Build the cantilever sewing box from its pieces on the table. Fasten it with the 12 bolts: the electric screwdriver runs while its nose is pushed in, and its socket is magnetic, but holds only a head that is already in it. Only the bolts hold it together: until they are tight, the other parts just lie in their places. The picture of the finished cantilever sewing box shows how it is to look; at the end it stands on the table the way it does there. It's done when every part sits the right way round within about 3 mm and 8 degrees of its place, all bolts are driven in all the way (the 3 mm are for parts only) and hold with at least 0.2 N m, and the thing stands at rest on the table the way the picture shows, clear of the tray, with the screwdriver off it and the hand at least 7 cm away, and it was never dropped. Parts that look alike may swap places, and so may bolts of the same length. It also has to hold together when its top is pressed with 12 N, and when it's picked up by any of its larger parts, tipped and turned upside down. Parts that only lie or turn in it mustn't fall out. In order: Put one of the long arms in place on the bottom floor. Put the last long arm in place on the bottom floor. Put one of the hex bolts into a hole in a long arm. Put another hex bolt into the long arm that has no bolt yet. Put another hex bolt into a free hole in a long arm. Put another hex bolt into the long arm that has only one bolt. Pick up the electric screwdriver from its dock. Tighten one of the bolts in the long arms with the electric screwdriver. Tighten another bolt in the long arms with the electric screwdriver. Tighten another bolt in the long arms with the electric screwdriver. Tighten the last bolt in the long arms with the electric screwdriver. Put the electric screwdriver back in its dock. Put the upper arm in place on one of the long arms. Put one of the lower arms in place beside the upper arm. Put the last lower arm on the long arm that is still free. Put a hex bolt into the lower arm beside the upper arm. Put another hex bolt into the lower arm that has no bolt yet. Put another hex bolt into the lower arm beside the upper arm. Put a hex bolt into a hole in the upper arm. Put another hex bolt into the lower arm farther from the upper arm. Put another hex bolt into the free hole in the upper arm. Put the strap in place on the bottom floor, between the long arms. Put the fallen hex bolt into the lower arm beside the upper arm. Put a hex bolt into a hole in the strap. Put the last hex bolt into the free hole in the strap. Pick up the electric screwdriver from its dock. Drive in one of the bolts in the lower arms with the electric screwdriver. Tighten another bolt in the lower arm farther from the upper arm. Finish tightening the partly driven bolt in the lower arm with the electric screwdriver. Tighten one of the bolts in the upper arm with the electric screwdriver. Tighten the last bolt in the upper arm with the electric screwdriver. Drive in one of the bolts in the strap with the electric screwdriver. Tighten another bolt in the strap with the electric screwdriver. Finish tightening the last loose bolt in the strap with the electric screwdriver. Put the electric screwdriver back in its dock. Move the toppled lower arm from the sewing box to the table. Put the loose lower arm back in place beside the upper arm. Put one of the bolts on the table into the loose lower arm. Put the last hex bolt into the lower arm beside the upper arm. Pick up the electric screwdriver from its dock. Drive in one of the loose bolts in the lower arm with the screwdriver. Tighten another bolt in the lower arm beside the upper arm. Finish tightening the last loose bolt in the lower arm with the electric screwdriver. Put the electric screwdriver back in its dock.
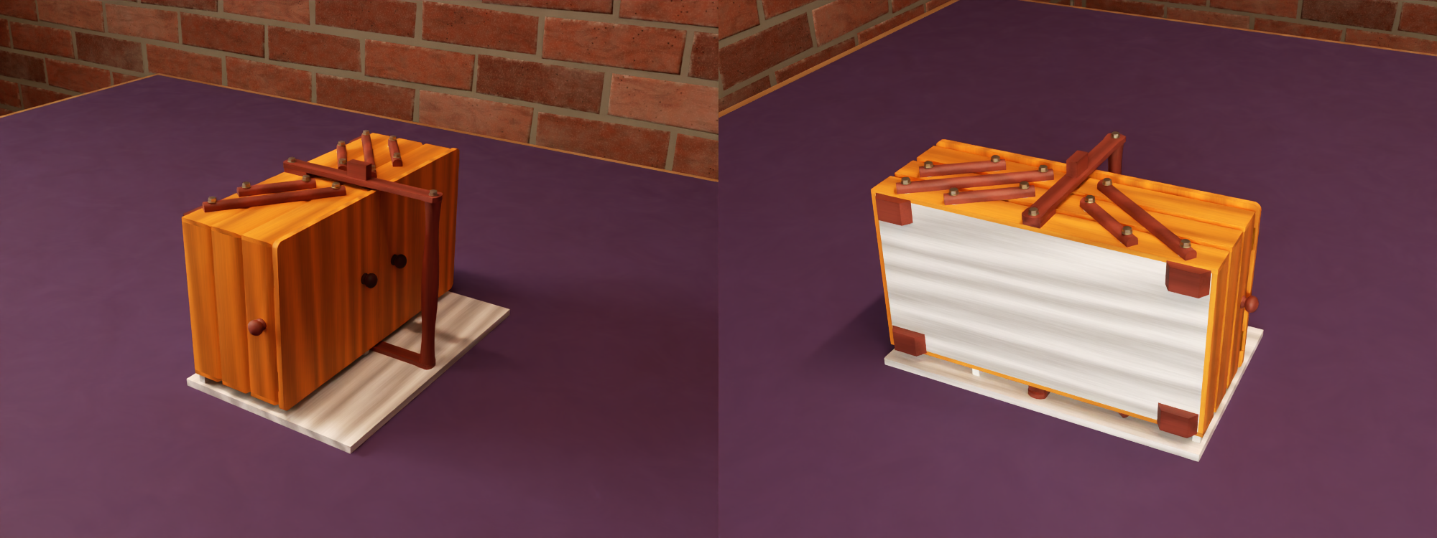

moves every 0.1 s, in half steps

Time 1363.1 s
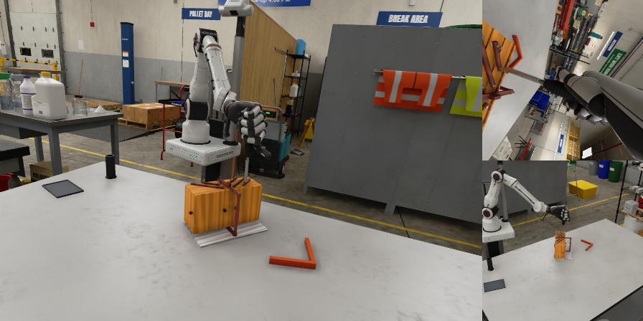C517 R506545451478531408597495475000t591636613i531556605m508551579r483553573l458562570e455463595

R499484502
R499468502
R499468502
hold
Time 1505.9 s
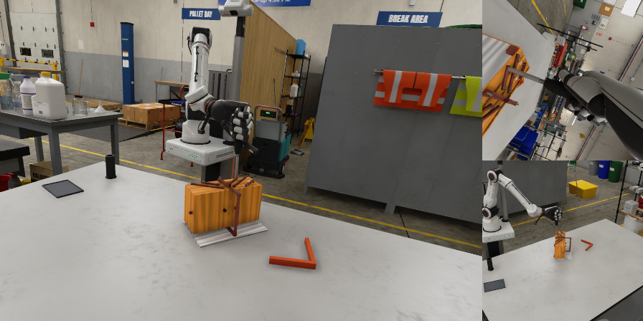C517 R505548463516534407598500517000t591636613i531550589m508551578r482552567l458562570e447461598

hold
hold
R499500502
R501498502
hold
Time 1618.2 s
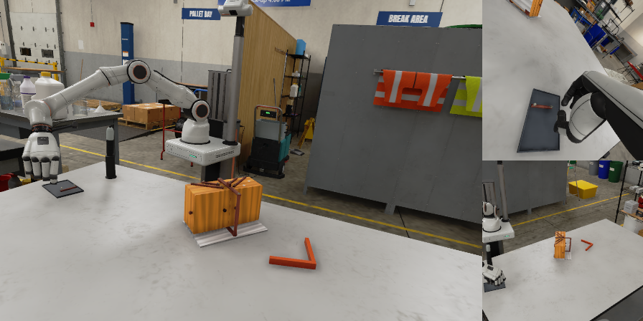C517 R329613495500600500554500416003t524549654i526585656m509562605r486557594l470555585e381504577

R517498513500484500500
R527500522500472500500
R529502522500466500500
R527504522500462500500
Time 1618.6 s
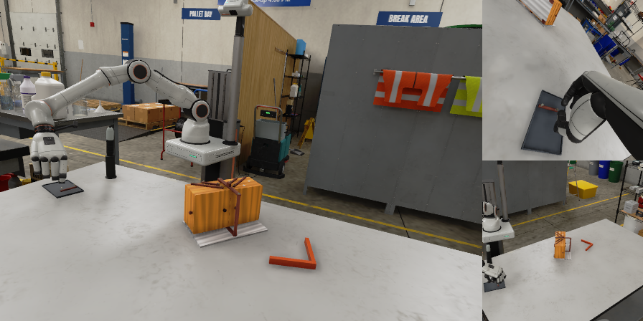C517 R334613499499600499569500427003t524549654i526585656m509562605r486557594l470555585e381504577

R524506519501462498500
R521510516502466499500
R517522513502478499500
R516530510502488499500
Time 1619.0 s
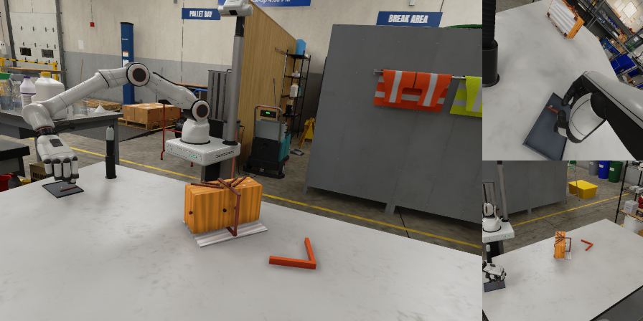C517 R338616502499600499584500445003t524549654i526585656m509562605r486557594l470555585e380507575

R509530506
R503524503
R501516502
R501508502
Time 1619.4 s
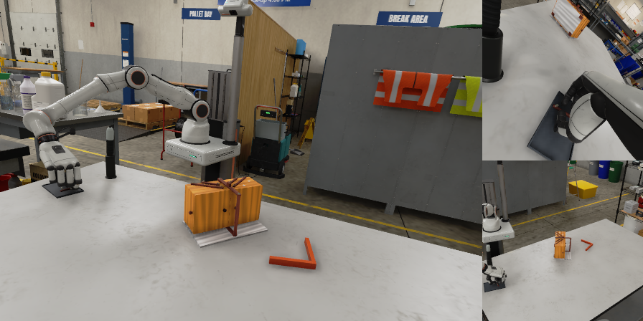C517 R339622503500600500585500447003t524549654i526585656m509562605r486557594l470555585e379510574

hold
R500500500
hold
hold
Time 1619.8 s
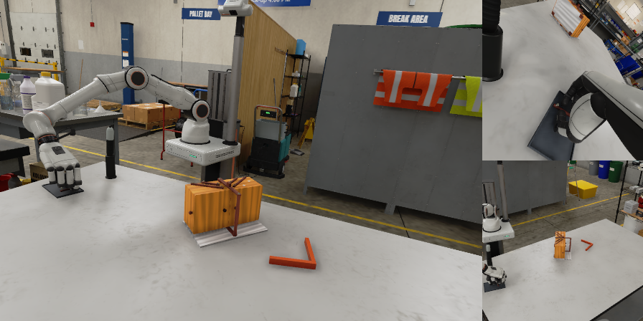C517 R339622503500600500585500447003t524549654i526585656m509562605r486557594l470555585e379511574

hold
R501498502
hold
R501500502
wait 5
R500498500i499500501
R500496500
R501494502t500503501i500497501
R501496502t500505500i501495500
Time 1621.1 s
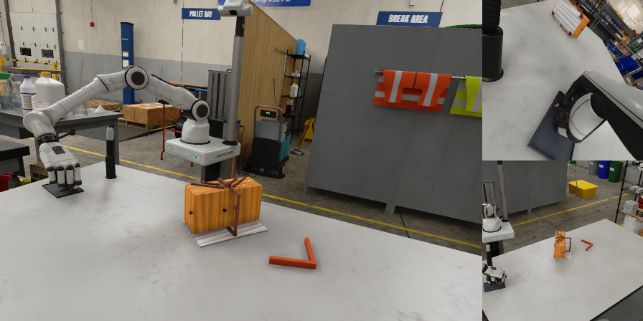C517 R339622503500600500585500447002t525550654i525584657m509562605r486557594l470555585e379510574

Ri501494499
Rt500504500i501494500
Rt500503500i501495500
Rt500503500i500495500
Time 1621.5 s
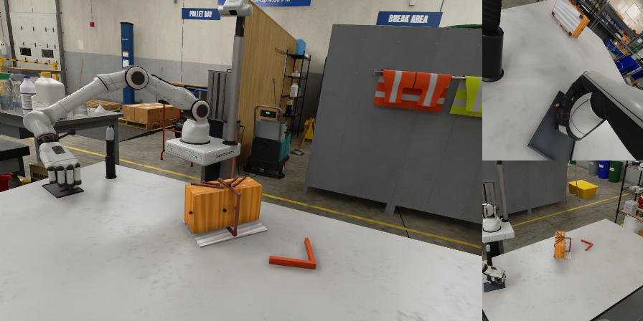C517 R339622503500600500585500447000t525554655i526578657m509562605r486557594l470555585e379510574

Rt500500499i500498498r500500499
Rm500500497r500500497l500501498
Rm500500496r500500496l500500497
Rt500502499i500498499m500500496r500500496l500500496
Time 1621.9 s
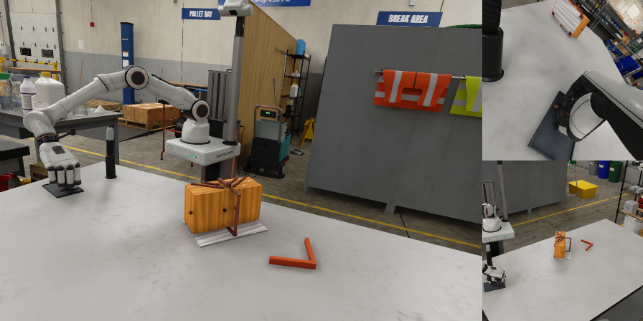C517 R339622503500600500585500447000t524553655i526577656m509562603r486557592l470556583e379510574

Rm500500496r500501497l500501497
Rr500501497
Rl500501499
hold
